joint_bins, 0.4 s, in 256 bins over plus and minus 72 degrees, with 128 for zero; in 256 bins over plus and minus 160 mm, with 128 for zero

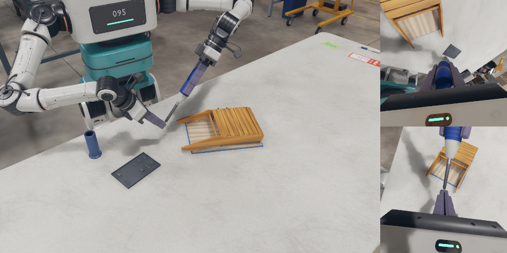R joints 55 36 -64 106 -97 66 -31, 430 5 118, 1 63 -78, 100 -1 1, 2. L joints 85 58 -81 110 -66 65 -73, 430 112 230, 0 -62 -78, 87 -39 31, 37. Torso joints 354. Base. Camera 1227 -339 809, -67 39 -63, 51 86 0

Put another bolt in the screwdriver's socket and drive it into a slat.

128 128 128 128 128 128 128 0 128 128 128 129 128 128 128 54 128 128 128 128
